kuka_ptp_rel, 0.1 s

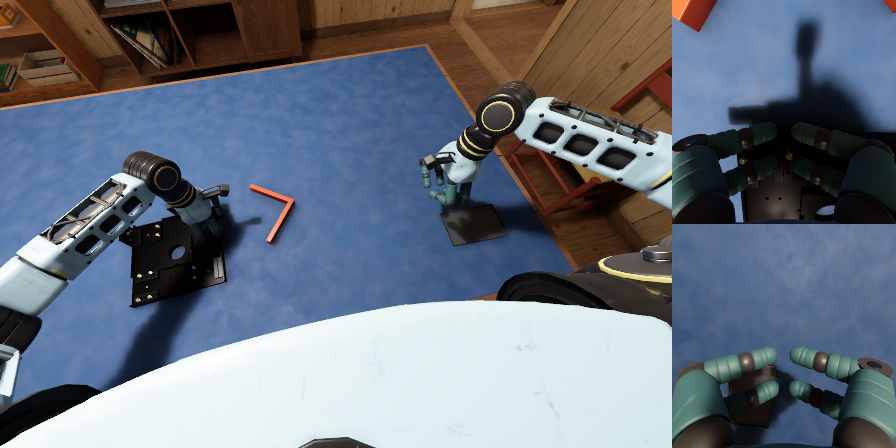R joints 30 79 -43 118 86 -77 27, 383 -305 868, -2 21 -98, 99 11 0, 10, tips 19 -13 109, 19 13 109, -19 13 109, -19 -13 109. L joints 41 45 -58 91 63 -80 41, 475 220 767, 1 -12 -99, -100 -7 0, 12, tips 19 14 109, 19 -14 109, -19 -14 109, -19 14 109. Torso joints 691. Base. Camera 114 -15 1370, 43 -10 -90, -22 -97 0

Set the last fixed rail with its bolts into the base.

L: GRIP(3.9)
L: SET_middle({middle_x 0.0, middle_y 1.2, middle_z -0.2})
